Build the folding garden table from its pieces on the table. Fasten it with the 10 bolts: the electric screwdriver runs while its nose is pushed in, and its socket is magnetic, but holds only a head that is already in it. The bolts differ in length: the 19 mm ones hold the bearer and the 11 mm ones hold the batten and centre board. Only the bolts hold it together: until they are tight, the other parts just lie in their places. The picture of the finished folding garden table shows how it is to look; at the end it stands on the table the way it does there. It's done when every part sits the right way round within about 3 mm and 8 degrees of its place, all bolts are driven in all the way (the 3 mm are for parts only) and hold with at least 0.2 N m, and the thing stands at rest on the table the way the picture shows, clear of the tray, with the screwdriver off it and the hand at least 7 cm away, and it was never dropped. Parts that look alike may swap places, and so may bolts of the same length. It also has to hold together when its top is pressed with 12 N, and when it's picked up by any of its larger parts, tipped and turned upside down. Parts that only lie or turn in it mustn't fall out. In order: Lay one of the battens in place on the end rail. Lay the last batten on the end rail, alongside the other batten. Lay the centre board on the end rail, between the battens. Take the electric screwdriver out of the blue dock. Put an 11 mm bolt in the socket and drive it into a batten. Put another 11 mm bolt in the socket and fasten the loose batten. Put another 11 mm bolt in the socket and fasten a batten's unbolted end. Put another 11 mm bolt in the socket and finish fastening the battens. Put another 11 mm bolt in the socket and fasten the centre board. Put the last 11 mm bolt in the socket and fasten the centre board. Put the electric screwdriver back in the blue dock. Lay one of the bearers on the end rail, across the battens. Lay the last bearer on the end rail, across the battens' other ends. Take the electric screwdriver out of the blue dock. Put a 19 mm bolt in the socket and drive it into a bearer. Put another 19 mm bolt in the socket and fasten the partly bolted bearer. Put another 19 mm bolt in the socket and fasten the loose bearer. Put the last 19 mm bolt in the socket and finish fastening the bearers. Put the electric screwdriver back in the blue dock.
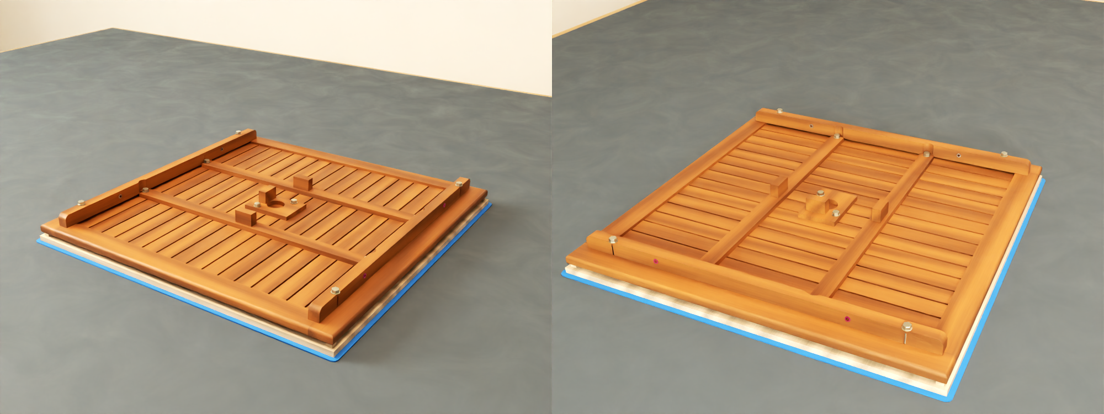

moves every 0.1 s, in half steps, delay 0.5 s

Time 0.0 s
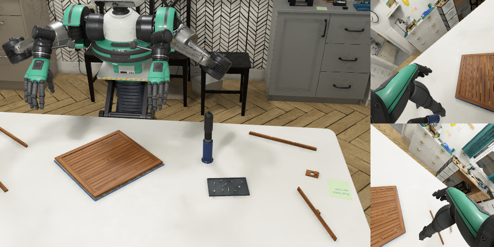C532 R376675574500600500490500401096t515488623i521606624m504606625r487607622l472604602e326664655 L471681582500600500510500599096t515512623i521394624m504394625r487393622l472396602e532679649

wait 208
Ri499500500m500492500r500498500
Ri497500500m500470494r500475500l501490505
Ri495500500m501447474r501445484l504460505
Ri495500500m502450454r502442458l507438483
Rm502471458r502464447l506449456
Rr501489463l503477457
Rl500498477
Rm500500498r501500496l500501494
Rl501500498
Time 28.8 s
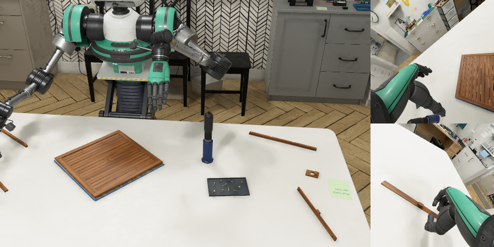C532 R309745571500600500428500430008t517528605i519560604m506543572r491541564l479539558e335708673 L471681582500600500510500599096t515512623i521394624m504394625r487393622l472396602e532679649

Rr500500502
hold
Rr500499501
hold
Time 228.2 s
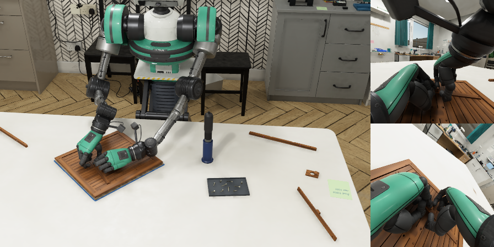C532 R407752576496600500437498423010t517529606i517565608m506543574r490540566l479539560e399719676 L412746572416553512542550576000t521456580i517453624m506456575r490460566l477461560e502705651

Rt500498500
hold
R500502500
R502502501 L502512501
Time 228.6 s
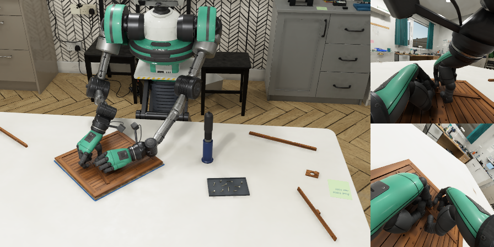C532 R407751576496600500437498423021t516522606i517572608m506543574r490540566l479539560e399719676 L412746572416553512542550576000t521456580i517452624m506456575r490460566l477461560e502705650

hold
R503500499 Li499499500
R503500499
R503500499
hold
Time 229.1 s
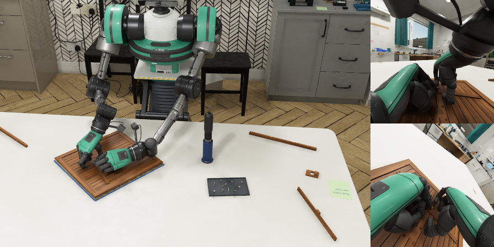C532 R407752576496600500437498423027t516517607i516576608m506543574r490540566l478539560e399719676 L412746572416553512542550576000t521456580i518452624m506456575r490460566l477461560e502705650

R502502501
hold
hold
R500500500 Li500498501
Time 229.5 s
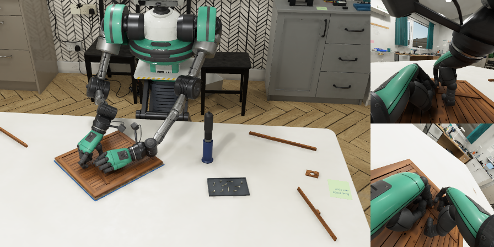C532 R407751576496600500437498423028t516517607i516576608m506543574r490540566l478539560e399719676 L412746572416553512542550576000t521456580i517452625m506456575r490460566l477461560e501705650

hold
Li500499500
L502512501i500502499
hold
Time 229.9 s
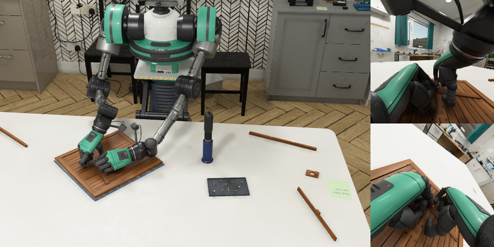C532 R408752577496600500437498423028t516517607i516576608m506543574r490540566l478539560e399720676 L412746572416553512542550576000t521456580i517452625m506456575r490460566l477461560e501705650

Li499501500
Li499501500
Li499500500
Li500502499
hold
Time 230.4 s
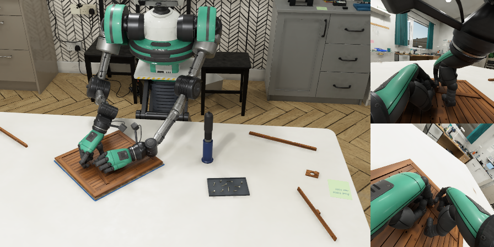C532 R408751577496600500437498423028t516517607i516576608m506543574r490540566l478539560e399720676 L412746572416553512542550576000t521456580i517451625m506456575r490460566l477461560e502705650

hold
hold
Li500503499
Li500504499
hold
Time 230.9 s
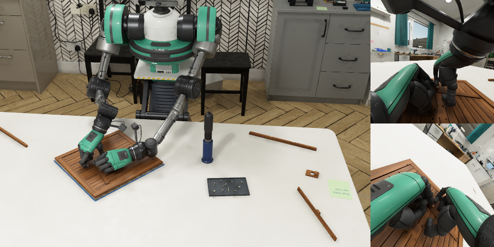C532 R408751577496600500437498423028t516517607i516576608m506543574r490540566l479539560e399720676 L412747573416553512542550576000t521456580i517450625m506456575r490460566l477461560e501705650

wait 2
Li501504498
Li501504499
hold
Li500501500
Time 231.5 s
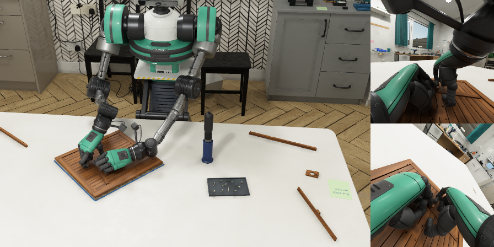C532 R408751577496600500437498423028t516517607i516576608m506543574r490540566l478539560e399720676 L412746572416553512542550576000t521456580i517451625m506456575r490460566l477461560e501705650

Li500504499
hold
hold
hold
Li500505498
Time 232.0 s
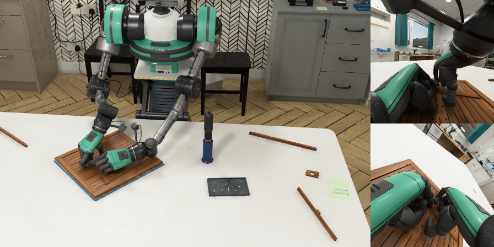C532 R408751577496600500437498423028t516517607i516576608m506543574r490540566l479539560e399720676 L412747572416553512542550576000t521456580i518451625m506456575r490460566l477461560e501705650

hold
hold
Li500504499
hold
hold
Li500503499
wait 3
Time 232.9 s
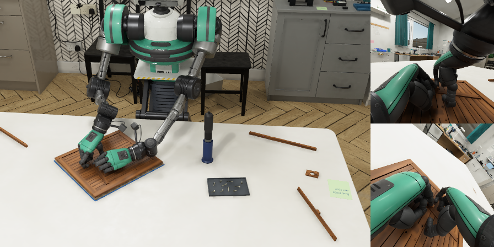C532 R408751577496600500437498423028t516517607i516576608m506543574r490540566l478539560e399720676 L412746572416553512542550576000t521456580i517451625m506456574r490460566l477461560e501705650

hold
hold
hold
hold
Li500504499
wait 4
Li501505498
hold
Li501506498
Li500504499
Li500505498
Li500504499
hold
hold
hold
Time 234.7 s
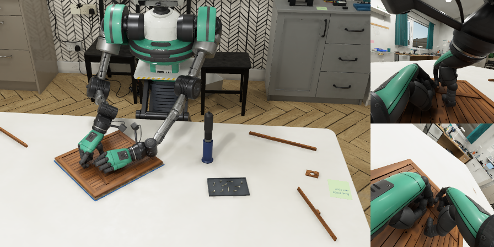C532 R408751577496600500437498423028t516517607i516576608m506543574r490540566l478539560e399720676 L412747572416553512542550576000t521456580i517451625m506456575r490460566l477461560e501705650

hold
hold
hold
hold
hold
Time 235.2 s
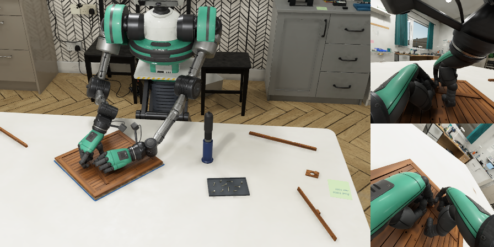C532 R408751577496600500437498423028t516517607i516576608m506543574r490540566l478539560e399720676 L412746572416553512542550576000t521456580i517451625m506456575r490460566l477461560e501705650

L502512501
L502510501
L502506501i501504498
L502502501i501505498
L502496501i501504499e514510500
L502490501i500502500
L502488501i500503499
L499490502i500503499
L499494502i500499500e509502497
R500500500
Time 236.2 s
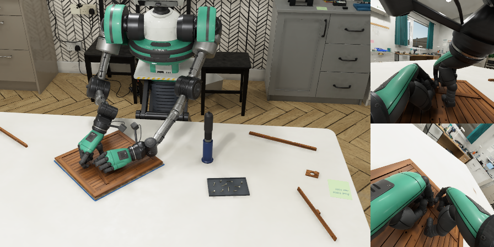C532 R408752577496600500437498423028t516517607i516576608m506543574r490540566l479539560e399720676 L412746572416553512542549576000t521456580i517452624m506456575r490460566l477461560e502706651

L503498499
hold
hold
hold
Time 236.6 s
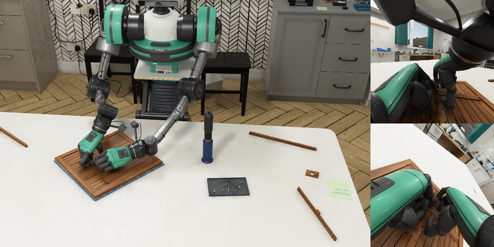C532 R408752577496600500437498423028t516517607i516576608m506543574r490540566l479539560e399720676 L412745572416554512542549576000t521456580i518455624m506456575r490460566l477461560e505707651

hold
hold
hold
hold
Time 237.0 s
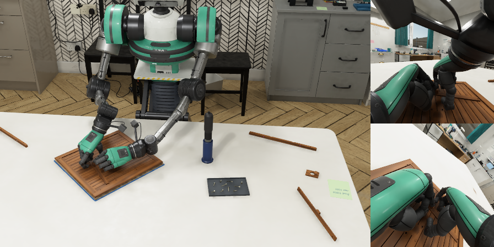C532 R408752576496600500437498423028t516517607i516576608m506543574r490540566l479539560e399720676 L412744573416554512542549576000t521456580i518455624m506456575r490460566l477461560e506708651

hold
hold
hold
hold
hold
L500500500
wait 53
L503496499
L504492498
L510484495
L516476494e530504491
R500498500 L526472489
R502494501 L534470484e548496481
R502488501 L546472477
R502480501i500499500 L557476475e551492480
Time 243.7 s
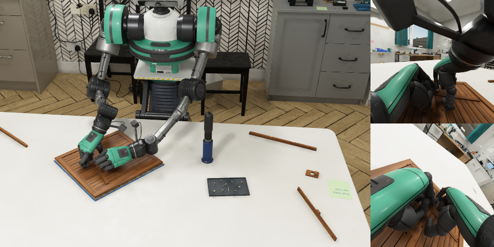C532 R408752576496600500437498423028t516517607i516576608m506543574r490540566l479539560e399720676 L412744572416554512542549576000t521456580i518455624m506456575r490460566l477461560e506708651

R498476503499504497500t501506500i501494500 L565478470
R497476508499508497500t502512500i502489500 L570480469
R499480513499516497500t500502499i500498499 L566480469
R500484519501524498500t500503499i500498499m500500497r500501498l500500498 L563482469
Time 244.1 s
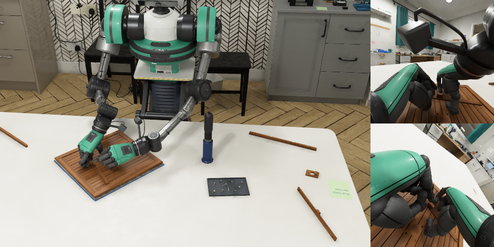C532 R408751577496600500437498423028t516517607i516576608m506543574r490540566l479539560e399719676 L417739570416554512542549576000t521456580i518455624m506456575r490460566l477461560e513708649

R498488522499530497500t500502499i500497499r500500497l501500497e508504498 L553484473
R494492524499532497500t501504499i501496499m500500497r500500497 L539488480
R493494522499526497500t501504499i501496499m500500497r500500497l501501497 L521492490
R497494515501520498500t501504499i501496499m500500497r500500497
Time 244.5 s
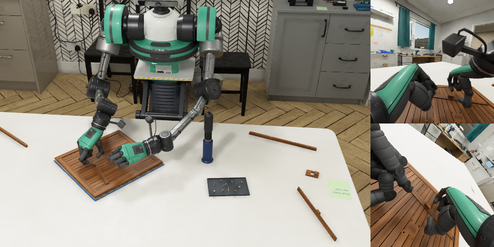C532 R408747577497600500435498424019t516523607i517570608m506543574r490540566l479539560e399719675 L429734564416554512542549576000t521456580i518455623m506456575r490460566l477461560e523707646

R499498509i500497500m500500497r500500497l500500498 L502498501
R500498504500504500500t500503500i500497500m500500497r500500497l500500498
R499500502500502500500t500503500i500497500m500500497l500500498
Rt500498502i500503502m500500506r500500504l500499504
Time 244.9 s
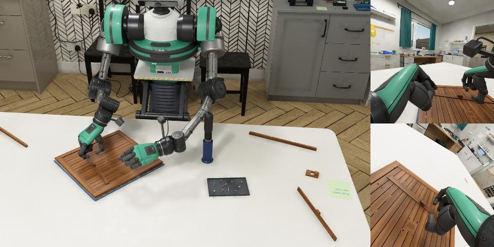C532 R407745581499600500422499438013t517527605i517566606m506543571r490540563l479539557e401720676 L440731559416554512542549576000t521456580i518455623m506456575r490460566l477461560e528705644

Rm500499507
R500498500i499503501m500500506
Rm500501503r500500502l500500502
Rr500500502l500500502
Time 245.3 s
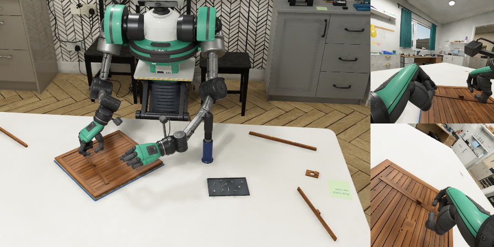C532 R407744584500600500416500445007t518531605i518563606m506543567r490540560l479540554e402720676 L441731558416554512542549576000t521456580i518455623m506456575r490460566l477461560e528705644

Lt500499503i499494502
Rr500500502 Lt499502518i497479505
Lt497519539i497463505l501500500
Lt495548539i498456501
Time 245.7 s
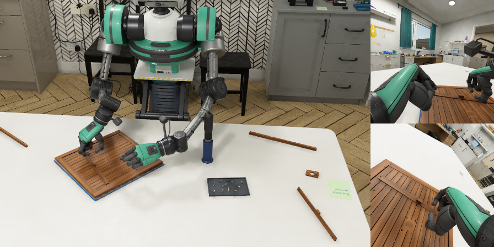C532 R407744584500600500416500446010t518529607i518565608m506543573r490540563l479539558e403720675 L441731558416554512542549576000t521456580i518455623m506456575r490460566l477461560e528705644

Lt496552522i500462496
Lt498534505i501475495l501500500
Lt499514499
Lt499506499
Lt500503499
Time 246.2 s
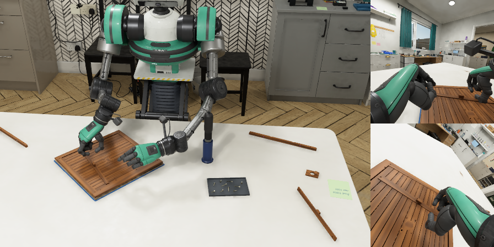C532 R407744584500600500416500446010t518529607i517565608m506544574r491540566l479539560e403720675 L441731558416554512542549576000t519459601i515434628m506456575r490460566l478461560e528705644

hold
hold
hold
hold
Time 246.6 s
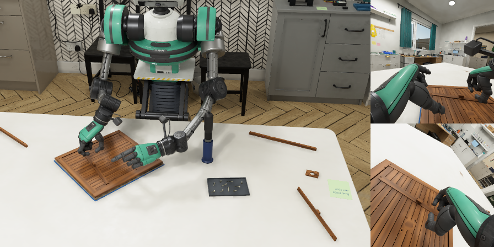C532 R407744584500600500416500446010t518529607i517565608m506544574r491540566l479539560e403720675 L441731558416554512542549576068t515509624i515395624m506456575r490460566l479461560e528705644

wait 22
R502500497
R502502489e495492490
R506504480e490484479
R507506467
R512510460e501478465
R511514462e497478467
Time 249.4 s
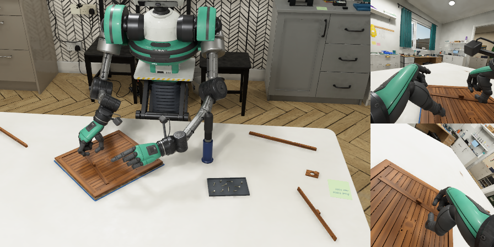C532 R407744584500600500416500446010t518529607i517565608m506544574r491540566l479539560e403720675 L441731558416554512542549576072t515512623i516394624m506456575r490460566l479461560e528705644

R505516474500500500500
R501520487e495492492
R500518496
R497514501
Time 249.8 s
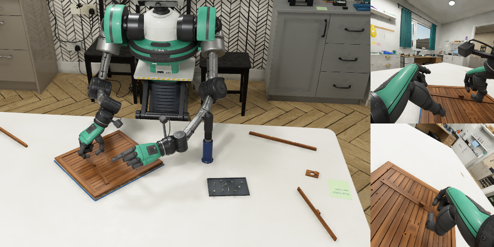C532 R408745580500600500416500446010t518529607i517565608m506544574r491540566l479539560e402718672 L441731558416554512542549576072t515512623i516394624m506456575r490460566l479461560e528705644

R499508502
hold
R500500500
Rt500502500i500498500
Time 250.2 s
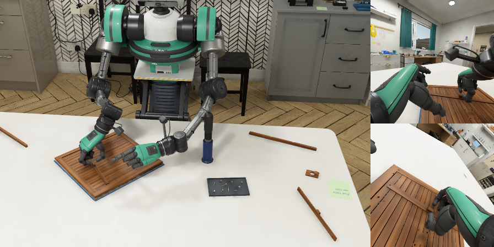C532 R409749574500600501416500446010t518529607i517565608m506544574r491540566l479539560e402715667 L441731558416554512542549576072t515512623i516394624m506456575r490460566l479461560e528705644

Rt500505500i501495500
hold
Ri501495500
Ri500495500
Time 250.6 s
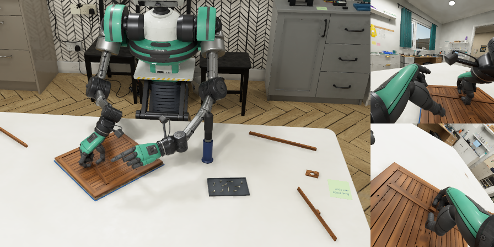C532 R409751574500600500416500446010t518529607i517565608m506544574r491540566l479539560e401715668 L441731558416554512542549576072t515512623i516394624m506456575r490460566l479461560e528705644

Rt500501499i500495500
Rt500502500i500495500
Rt500503500i501495500
Rt500499500i500499500
Rt500502498i500498498m500500499r499501498l500500499
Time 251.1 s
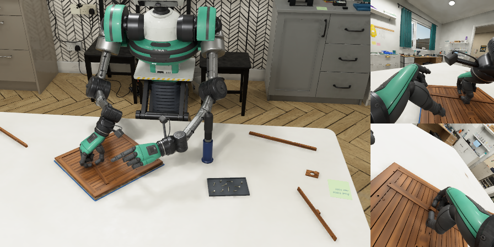C532 R409751574500600500416500446003t518534607i519560608m506544574r491540566l479539560e401715668 L441731558416554512542549576072t515512623i516394624m506456575r490460566l479461560e528705644

Rt501505497i501496497m500500497r500500497l501500497
Ri501496497r500500497
Rt501505498i501495498m500500497r500500497l501501497
Rm500500497r500500497l501500497
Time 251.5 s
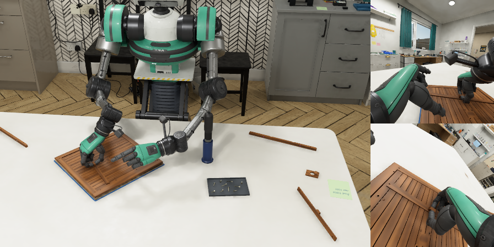C532 R409751574500600500416500446000t518535607i519555608m506544574r491540566l479539560e401715668 L441731558416554512542549576072t515512623i516394624m506456575r490460566l479461560e528705644

Rm500500497r500500497l500500498
Ri501495497m500500497r500500497l500500498
Rm500500497r500500497l500500498
Rm500500497l500501498
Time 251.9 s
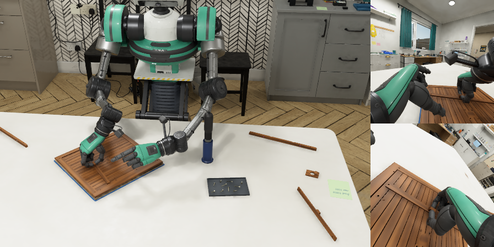C532 R409751574500600500416500446000t518535606i519554608m507544572r490540564l479539557e401715668 L441731558416554512542549576072t515512623i516394624m506456575r490460566l479461560e528705644

Rm500500497r500501498l500501498
Rm500500497
Rm500501498l500501499
Rr499501499
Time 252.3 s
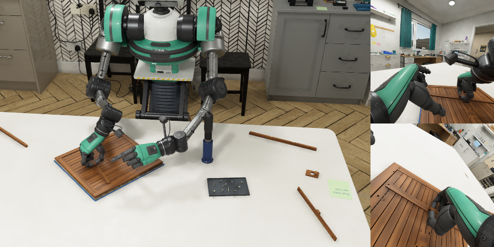C532 R409751574500600500416500446000t518535606i519554608m507544568r490540560l479539554e401715668 L441731558416554512542549576072t515512623i516394624m506456575r490460566l479461560e528705644

Rm500501499l500501499
Rr499501499
Rr500502499
hold
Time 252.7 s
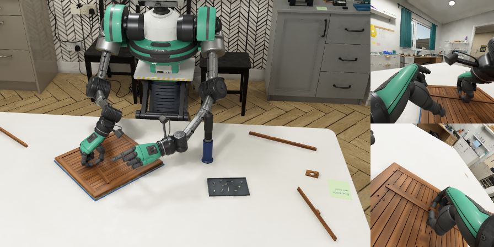C532 R409751574500600500416500446000t518535606i519554608m507544565r491540558l479540552e401715668 L441731558416554512542549576072t515512623i516394624m506456575r490460566l479461560e528705644

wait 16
R500498500
R500496500
R500492500
R500488500
R500488500
R500490500
R499494502
hold
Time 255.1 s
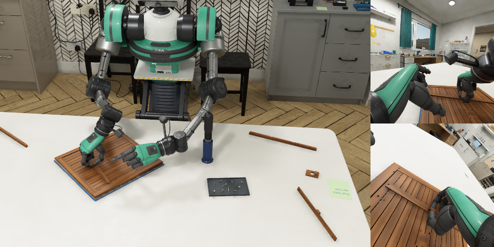C532 R409750574500600500416500446000t518535606i519554608m507545563r490543556l478542551e401715667 L441731558416554512542549576072t515512623i516394624m506456575r490460566l479461560e528705644

hold
R500500500
hold
hold
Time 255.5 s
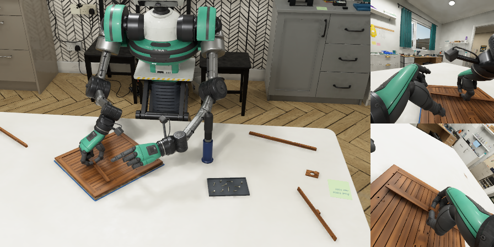C532 R409749574500600500416500446000t518535606i519554608m507545563r490543556l478542551e401714667 L441731558416554512542549576072t515512623i516394624m506456575r490460566l479461560e528705644

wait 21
R502498501500498500500
R505498503499496502500
R507500507498490503500
R512502510497486505500
R512500510496484507500
R511500509497488505500
R506500506498492503500
